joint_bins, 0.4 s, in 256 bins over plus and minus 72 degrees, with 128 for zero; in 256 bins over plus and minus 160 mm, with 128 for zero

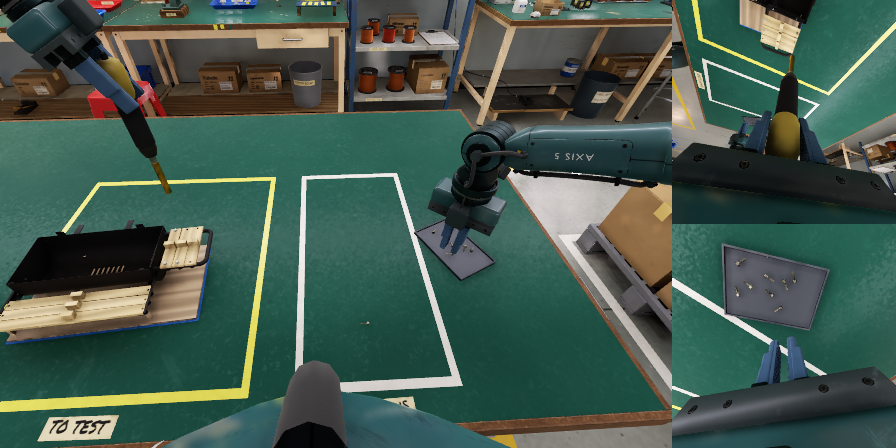R joints 93 43 -114 86 -84 69 82, 506 -245 70, -3 3 -100, -65 -76 0, 11. L joints 90 39 -57 60 96 -104 -55, 582 263 335, 7 -43 -90, 98 18 0, 35. Torso joints 364. Base. Camera 111 -5 534, 70 -4 -71, -6 -100 0

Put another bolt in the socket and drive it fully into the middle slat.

130 120 126 148 122 125 178 25 127 147 128 174 129 135 191 0 128 128 128 128
